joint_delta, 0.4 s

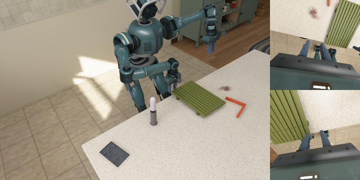R joints 85 30 -91 109 -96 87 -100, 406 -76 93, 0 1 -100, -2 -100 -1, 36. L joints 121 61 -103 115 -78 91 -128, 422 265 262, 17 0 -99, -1 -100 0, 36. Torso joints 325. Base. Camera 1194 -842 1010, -66 40 -64, 57 82 -9

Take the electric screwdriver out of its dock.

R560598548556553551457499
